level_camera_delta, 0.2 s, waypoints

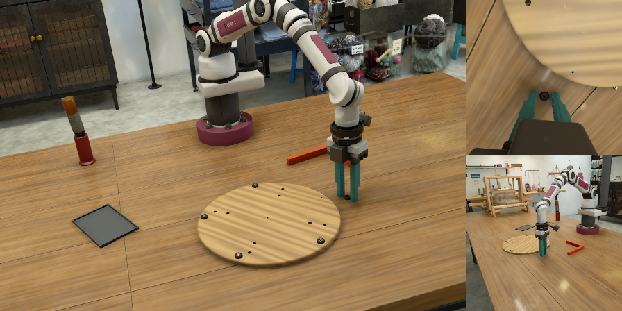R 198 621 998, 1 100 0, -70 0 72, 25. Camera 634, -5 45 89, 99 10 0

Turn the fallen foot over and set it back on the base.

R500500500500500500489
